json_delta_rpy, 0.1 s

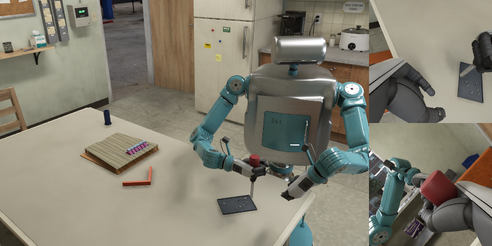R 452 -38 227, -50 87 -2, 87 50 -7, 0, tips 34 65 102, 20 39 66, 6 39 66. L 511 37 178, -66 -34 -67, -74 44 50, 14, tips 15 -26 124, 15 -68 125, 7 -44 74. Base. Camera 1511 13 899, -85 -31 -43, -33 94 -3

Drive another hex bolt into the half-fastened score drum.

{"base": {"forward": -3.7, "left": -15.2, "turn_left": -1.0}}
